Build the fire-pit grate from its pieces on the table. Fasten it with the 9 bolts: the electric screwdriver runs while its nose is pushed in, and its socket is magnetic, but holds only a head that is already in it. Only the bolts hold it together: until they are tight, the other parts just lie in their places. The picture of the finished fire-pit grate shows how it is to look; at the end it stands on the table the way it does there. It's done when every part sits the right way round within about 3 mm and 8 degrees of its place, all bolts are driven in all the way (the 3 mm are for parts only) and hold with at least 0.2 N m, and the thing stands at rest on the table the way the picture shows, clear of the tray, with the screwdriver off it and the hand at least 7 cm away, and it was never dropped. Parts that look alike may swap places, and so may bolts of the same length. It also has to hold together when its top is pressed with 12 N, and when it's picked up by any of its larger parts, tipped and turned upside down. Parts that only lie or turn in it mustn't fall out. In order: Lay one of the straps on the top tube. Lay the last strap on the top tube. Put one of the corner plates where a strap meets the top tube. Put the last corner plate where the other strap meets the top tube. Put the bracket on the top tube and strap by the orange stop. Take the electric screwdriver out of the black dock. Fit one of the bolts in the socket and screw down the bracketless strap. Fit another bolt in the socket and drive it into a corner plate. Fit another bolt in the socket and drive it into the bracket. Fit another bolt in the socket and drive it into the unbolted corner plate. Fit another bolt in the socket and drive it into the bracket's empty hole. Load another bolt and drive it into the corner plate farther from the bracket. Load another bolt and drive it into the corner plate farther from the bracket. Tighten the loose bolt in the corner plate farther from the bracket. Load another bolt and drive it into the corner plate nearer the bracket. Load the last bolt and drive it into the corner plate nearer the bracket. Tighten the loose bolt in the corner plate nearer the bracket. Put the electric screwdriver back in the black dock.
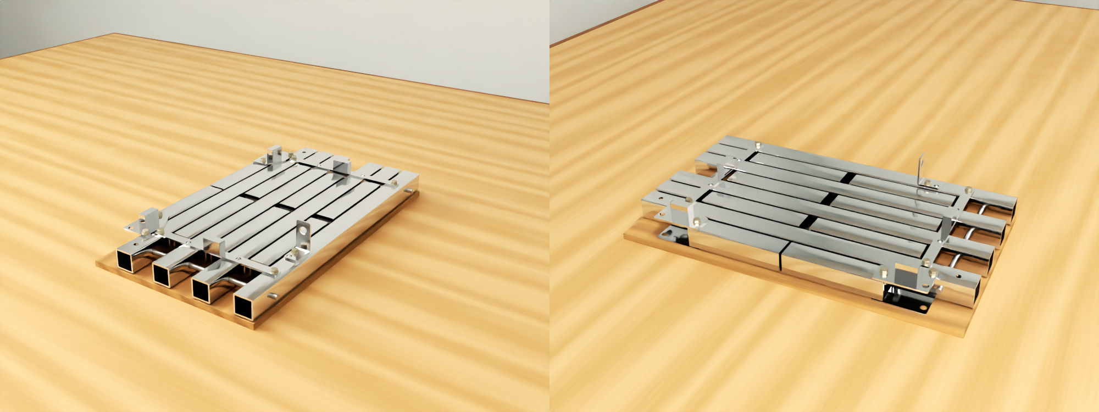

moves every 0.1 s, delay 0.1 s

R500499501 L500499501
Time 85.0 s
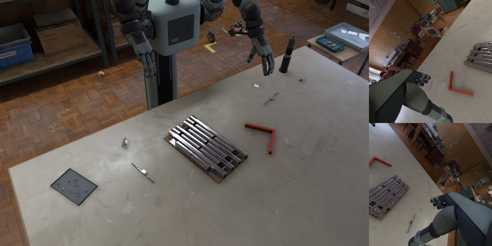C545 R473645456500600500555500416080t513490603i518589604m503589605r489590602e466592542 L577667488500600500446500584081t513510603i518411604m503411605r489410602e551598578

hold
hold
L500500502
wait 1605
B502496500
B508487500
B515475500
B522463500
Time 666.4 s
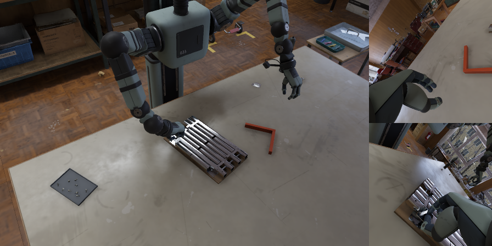C545 R497730450506600506576491564000t515529590i516545592m505538552r491536547e448629462 L616703490500600501445499583022t512478604i519444606m505443605r492466555e595610565

hold
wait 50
Ri501494496
hold
hold
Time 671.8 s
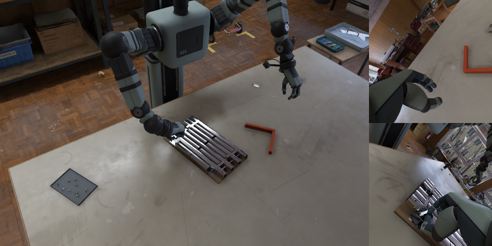C545 R497730450506600506576491564000t515529590i516545592m505538552r491536547e448629462 L616703490500600501445499583022t512478604i519444606m505443605r492466555e595610565

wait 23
R499501501499499500500
R499503502
R499503502500499500500
R500503501
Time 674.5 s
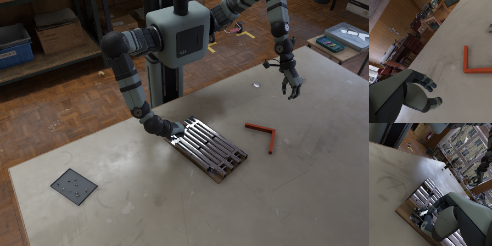C545 R497731451506600506576492565000t515529590i516545592m505538552r491536547e449629461 L616703490500600501445499583022t512478604i519444606m505443605r492466555e595610565

R500502500
R500501501
hold
hold
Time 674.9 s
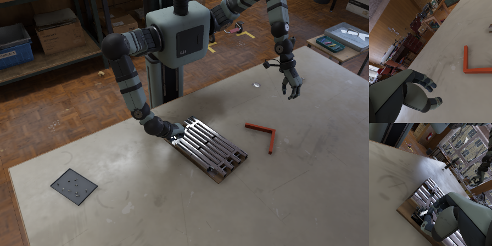C545 R497732451506600506575492565000t515529590i516545592m505538552r491536547e449630461 L616703490500600501445499583022t512478604i519444606m505443605r492466555e595610565

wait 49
Rt500503499i500497499
Rt500499500i500499500
Ri500501500
hold
Rt500499500i500502500
Rt500496500i499507500m500499504r500499503
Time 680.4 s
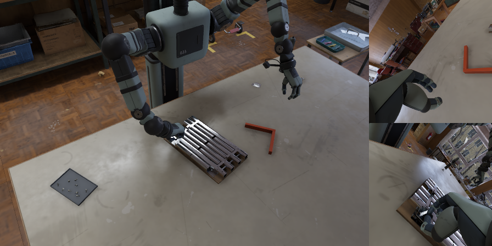C545 R497732451506600506575492565001t515528590i516546592m505538552r491536547e449630461 L616703490500600501445499583022t512478604i519444606m505443605r492466555e595610565

Rt500495500i499508500m500498506r500498505
Rt500497501m500498506r500498506
Rm500500505r500499505
Rm500501504r500499504
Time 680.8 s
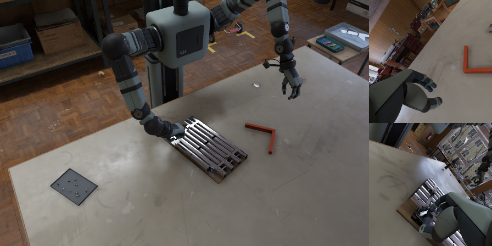C545 R497732451506600506575492565007t514525591i515554592m505536559r491534553e449630461 L616703490500600501445499583022t512478604i519444606m505443605r492466555e595610565

Rm500501503
hold
Rm500500501
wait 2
R499498501
R499494501
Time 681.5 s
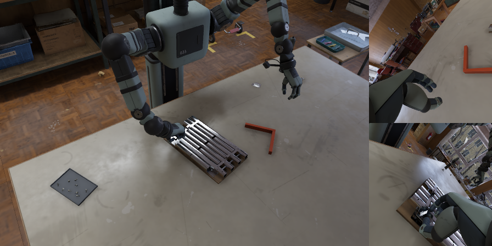C545 R497731451506600506575492565008t514525591i515554592m505536562r491533555e449630461 L616703490500600501445499583022t512478604i519444606m505443605r492466555e595610565

R500490501
R500481501e493491506
R500469501
R500467501
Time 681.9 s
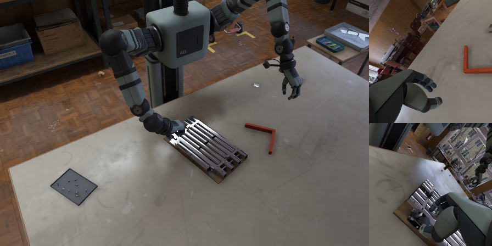C545 R497724450506600506575491565008t514525591i515554592m505536562r491533555e446625464 L617703490500600501445499583022t512478604i519444606m505443605r492466555e595610565

R499475501
R500486500
R500494500
hold
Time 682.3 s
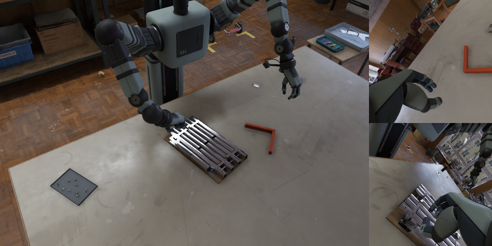C545 R497717450506600506575492565008t514525591i515554592m505536562r491533555e444621467 L617703490499600501445499583022t512478604i519444606m505443605r492466555e595610565

hold
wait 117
B500501500
B500509500
B500523500
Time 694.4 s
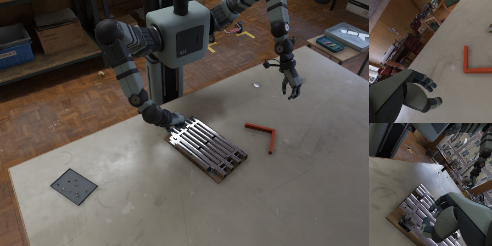C545 R498717451506600506575491565008t514525591i515554592m505536562r491533555e445621468 L617703490500600501445499583022t512478604i519444606m505443605r492466555e596610565

B500538500
B501550500
B501557500
B501558499
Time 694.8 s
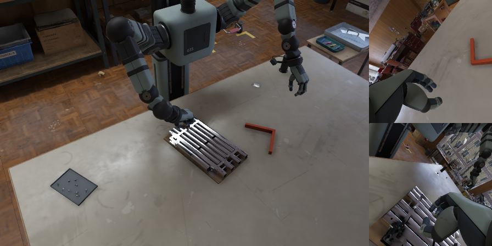C545 R512717460506600506575492565008t514525591i515554592m505536562r491533555e461621478 L631703500500600501444499583022t512478604i519444606m505443605r492466555e612610576

R498500500 B500552499
B500542500
B500527500
hold
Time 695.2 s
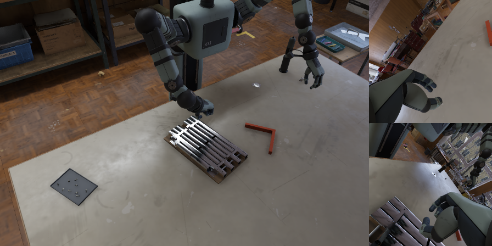C545 R529717471506600506575492565008t514525591i515554592m505536562r491533555e476621488 L649704511499600500445499583022t512478604i519444606m505443605r492466555e627610585

hold
hold
hold
hold
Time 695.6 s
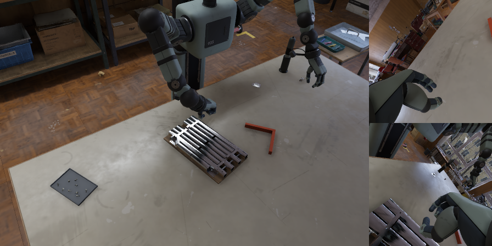C545 R528717471506600506576491565008t514525591i515554592m505536562r491533555e476621488 L648703510500600501445499583022t512478604i519444606m505443605r492466555e627610585

hold
hold
hold
hold
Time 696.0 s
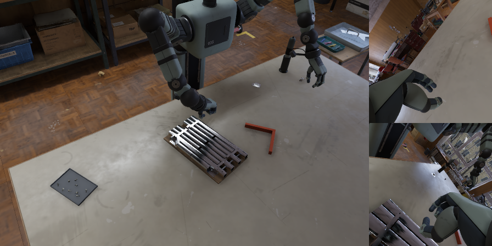C545 R529717471506600506576492565008t514525591i515554592m505536562r491533555e476621488 L649703511499600500445499583022t512478604i519444606m505443605r492466555e627610585

hold
hold
hold
hold
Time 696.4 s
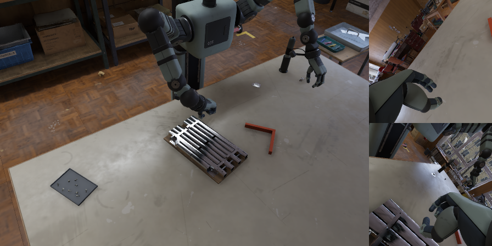C545 R529717471506600506576492565008t514525591i515554592m505536562r491533555e476621488 L649703511499600501445499583022t512478604i519444606m505443605r492466555e627610585

hold
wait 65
R501496503
R504487507
R511482515499499499500
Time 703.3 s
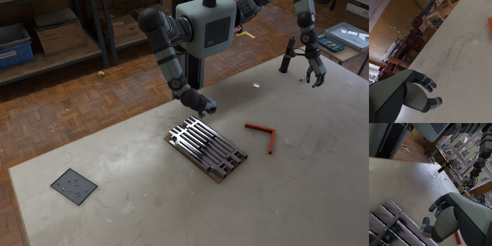C545 R530715472506600506576492565008t514525591i515554592m505536562r491533555e476620489 L649703511500600501445499583022t512478604i519444606m505443605r492466555e627610585

R522488527498497498500
R531498537497496498500
R534504541496496498500
R535506543496496497500
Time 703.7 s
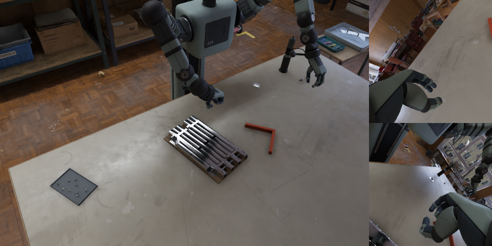C545 R541713485508600502572492569008t514525591i515554592m505536562r491533555e481615492 L649703511500600501445499583022t512478604i519444606m505443605r492466555e627610585

R535507543496495496500
R535508543495494496500
R535507543495494496500
R536506544495494496500
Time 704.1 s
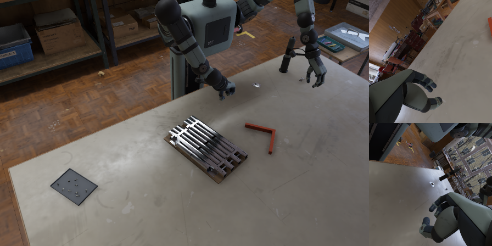C545 R556716503514599496566494575008t514525591i515554592m505536562r491533555e494614492 L649703511500600501445499583022t512478604i519444606m505443605r492466555e627610585

R537507544495494495500
R537507544495494495500
R536507545495493495500
R536507544495494496500
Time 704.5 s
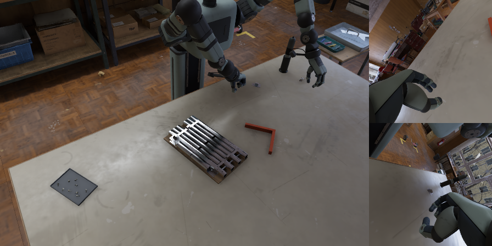C545 R572719521520598491558496581008t514525591i515554592m505536562r491533555e513615495 L649703511499600501445499583022t512478604i519444606m505443605r492466555e627610585

R536507543495494496500
R535506541495494496500
R533506538496495496500
R531506535497496496500e533510520
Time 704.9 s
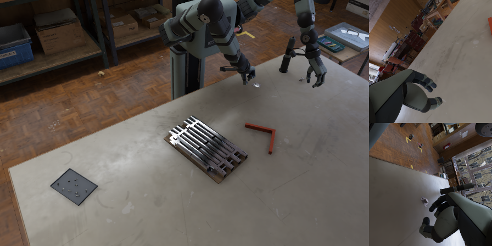C545 R587722539526596486551499586008t514525591i515554592m505536562r491533555e531618505 L649703511499600500445499583022t512478604i519444606m505443605r492466555e627610585

R527507532497497497500
R523507527498498498500e524512515
R519510521498498499500e518517504
R513512514e513520495
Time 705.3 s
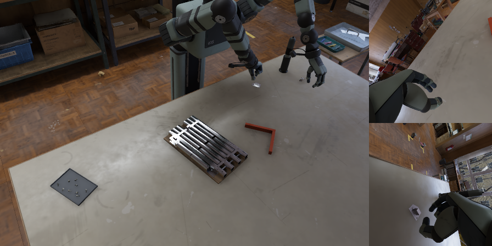C545 R598726550529594484548500588008t514525591i515554592m505536562r491533555e541623511 L649703511499600500445499583022t512478604i519444606m505443605r492466555e627610585

R507513506500499499500
R502510501e505515492
R500506500
hold
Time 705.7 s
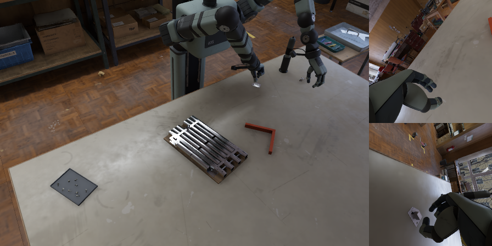C545 R600730552530594484547500588008t514525591i515554592m505536562r491533555e544629508 L649703511499600500445499583022t512478604i519444606m505443605r492466555e627609585

hold
R498499500
hold
hold
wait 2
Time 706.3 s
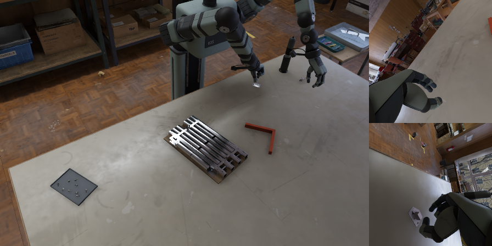C545 R600730552530594484547500588008t514525591i515554592m505536562r491533555e544629508 L649703511499600500445499583022t512478604i519444606m505443605r492466555e627609585

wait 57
R500504500e501506497
R501510499499501499500e503513493
R501514498
R501514498e503518491
R501512499e502517491
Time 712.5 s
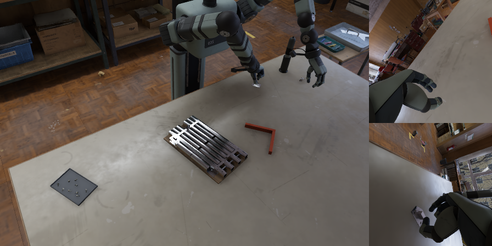C545 R601735551530594483548500588008t514525591i515554592m505536562r491533555e545634506 L649703511499600500445499583022t512478604i519444606m505443605r492466555e627610585

R501508500e501514492
R500504500
hold
hold
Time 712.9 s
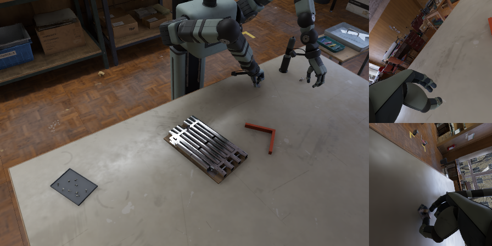C545 R602738551530594483548500588008t514525591i515554592m505536562r491533555e546638504 L649703511499600500445499583022t512478604i519444606m505443605r492466555e627609585

Ri500499500
Rt500504500i500495500
hold
Ri501495500
Rt500502500i501495500
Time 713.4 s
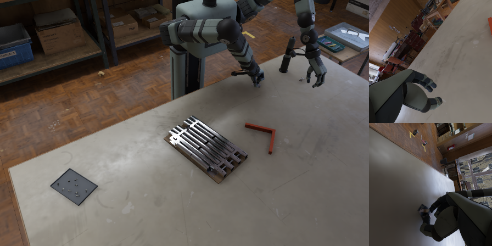C545 R602738551530594483548500588002t514528591i515550592m505536562r491533555e546638504 L649703511499600500445499583022t512478604i519444606m505443605r492466555e627609585

Ri501495500
Rt500503500i500495500
Rt500499499i500499499
Rt500502498i500497498r500500499
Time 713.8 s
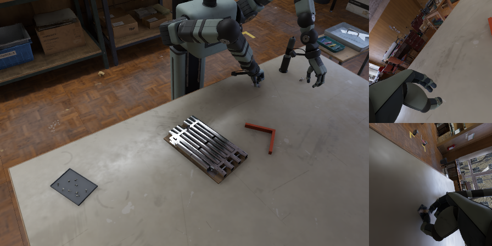C545 R602738551530594483548500588000t514529591i515546593m505536562r491533555e546638504 L649703511499600500445499583022t512478604i519444606m505443605r492466555e627609585

Rt501505496i501495496m500500498r500500498
Rt501507497m500500497
Rt501506497i501495497r500500497
Rt501507498i501494497m500500497
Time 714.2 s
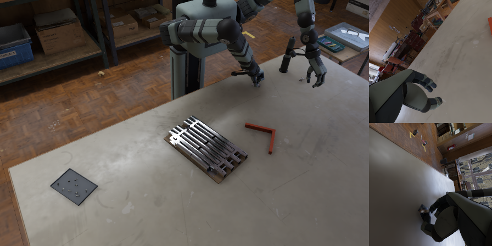C545 R602738551530594483548500588000t515529590i516546591m505536559r491534553e546638504 L649703511499600500445499583022t512478604i519444606m505443605r492466555e627609585

Rm500500497r500500498
Rr500500498
Rm500500497r500500498
Rr500500498
R499495500m500500498r500501498
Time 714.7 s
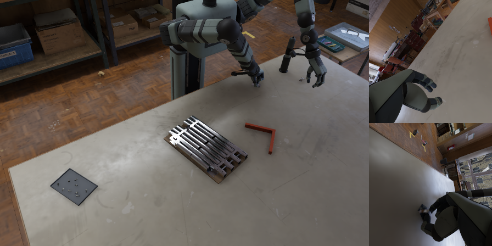C545 R602738551530594483548500588000t515530590i516546592m506536556r491534550e546638504 L649703511499600500445499583022t512478604i519444606m505443605r492466555e627609585

R498489501m500500498r500501498
R498484500m500501498
R498480500r500501499
R498481500r500501499
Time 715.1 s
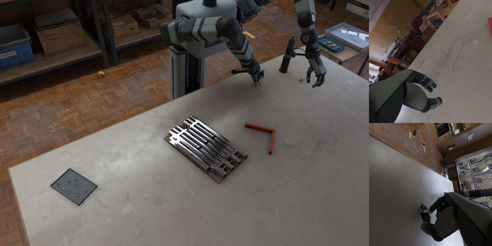C545 R602733551530594483548500588000t515530591i516546592m506537553r491535548e544633504 L649703511499600500445499583022t512478604i519444606m505443605r492466555e627609585

R498484500e493490499
R499490501r500501499
hold
hold
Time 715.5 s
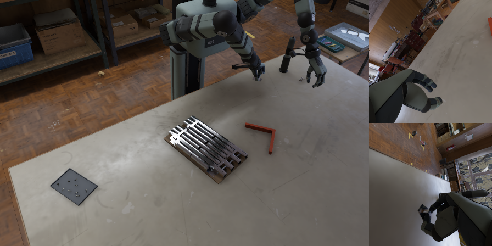C545 R601728551530594483548500588000t515530591i516546592m506537553r491536547e542630504 L649703511499600500445499583022t512478604i519444606m505443605r492466555e627609585

hold
hold
Rt500506497
hold
hold
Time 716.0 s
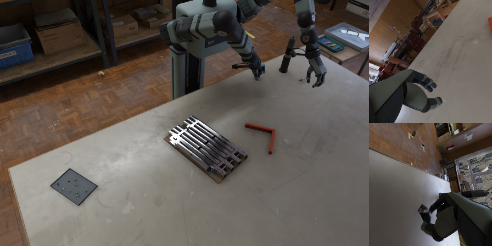C545 R601728551530594483548500588000t514530590i516546592m506537553r491536547e542630504 L649703511499600500445499583022t512478604i519444606m505443605r492466555e627609585

hold
hold
hold
hold
hold
hold
hold
hold
hold
Ri501493496
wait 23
Rt501505498
hold
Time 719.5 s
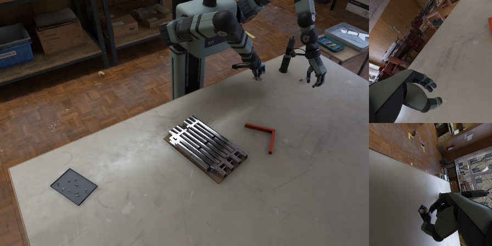C545 R601728551530594483548500588000t514530590i515546592m506537553r491536547e542630504 L649703511499600500445499583022t512478604i519444606m505443605r492466555e627609585

hold
hold
hold
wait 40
Ri502493495
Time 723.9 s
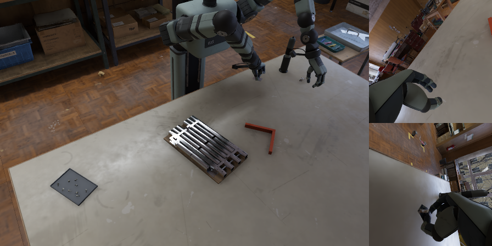C545 R601728551530594483548500588000t514530591i516546592m506537553r491536547e542630504 L649703511499600500445499583022t512478604i519444606m505443605r492466555e627609585

hold
hold
Ri500493496
hold
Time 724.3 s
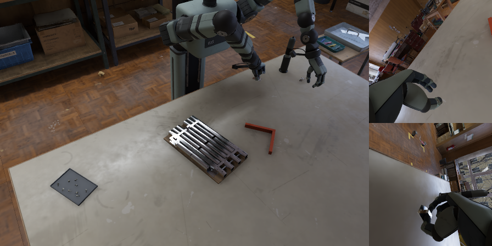C545 R601728551530594483548500588000t514529591i516546591m506537553r491536547e542630504 L649703511499600500445499583022t512478604i519444606m505443605r492466555e627609585

hold
hold
hold
hold
hold
Rt501506497
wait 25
R497494497
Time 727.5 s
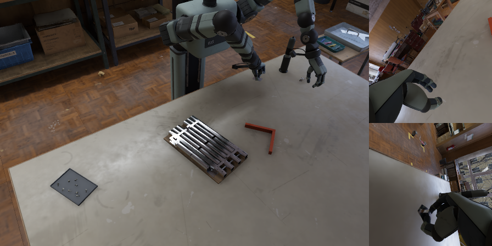C545 R601728551530594483548500588000t514529591i516546591m506537553r491536547e542630504 L649703511499600500445499583022t512478604i519444606m505443605r492466555e627609585

R495485492500501500500
R491482481
R484487467500501500500
R478493456501502500500
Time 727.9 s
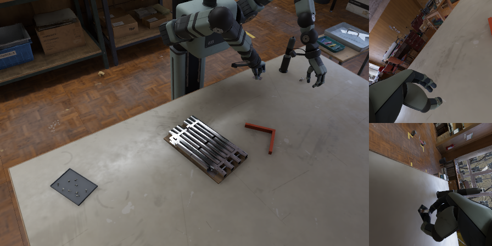C545 R598722543530594483549500587000t514529591i516546591m506537553r491536547e534625500 L649703511499600500445499583022t512478604i519444606m505443605r492466555e627609585

R475498452501503500500
R474500451501503500500e461504473
R474500450500503500500
R474500450500503499500
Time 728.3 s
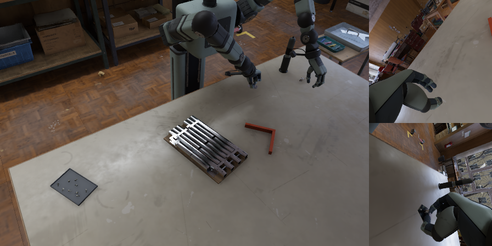C545 R588722522529594483553499585000t514529591i516546591m506537553r491536547e518625490 L649703511499600500445499583022t512478604i519444606m505443605r492466555e627610585

R475499451501503499500
R475499451501504500500
R475498451501504500500
R474498451500504500500
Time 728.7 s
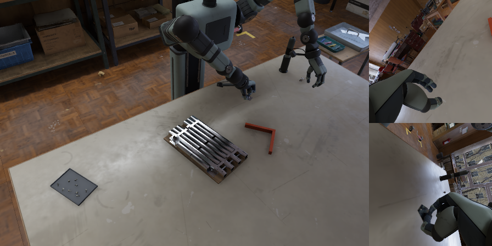C545 R578722501530594483557497582000t515529591i516546591m506537553r491536547e502626484 L649703511499600500445499583022t512478604i519444606m505443605r492466555e627610585

R474498451500504500500
R474499450501504499500
R474499449501504499500
R474499448501504500500
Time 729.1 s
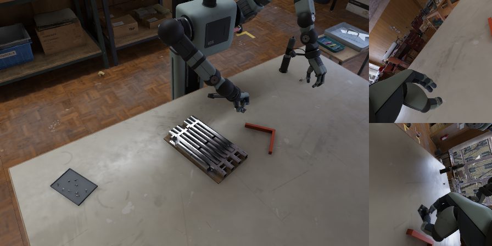C545 R566721477530594482562495578000t515529591i516546591m506537553r491536547e490629482 L649703511499600500445499583022t512478604i519444606m505443605r492466555e627610585

R475499449500504500500i501494497e481512495
R476499451500504500500
R475498451501505500500
R475498451501504500500
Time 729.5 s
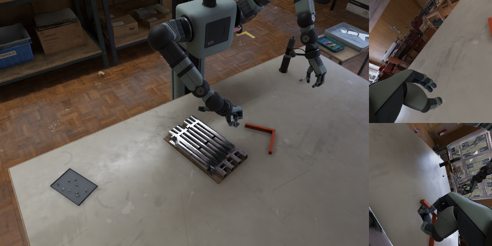C545 R555721456529594481567494574000t515529591i516546592m506537553r491536547e483633480 L649703511499600500445499583022t512478604i519444606m505443605r492466555e627609585

R475499450500504499500
R475500451500504499500
R475498452501503500500
R476497453501503500500
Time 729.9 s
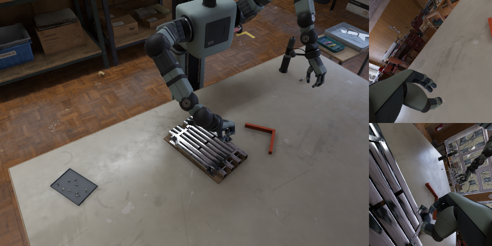C545 R546721437529594481570493571000t515529591i516546592m506537553r491536547e481641477 L649703511500600501445499583022t512478604i519444606m505443605r492466555e627609585

R477499454500503500500
R479502457
R481504462499502500500i501494496
R484508470
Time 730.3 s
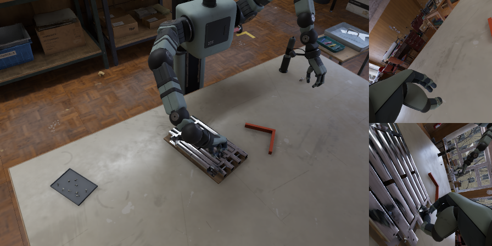C545 R537722419528594481572493569000t515529591i516546592m506537553r491536547e485656474 L649703511500600501445499583022t512478604i519444606m505443605r492466555e627609585

R488513479
R493517489500501500500
R497516497
R499510501
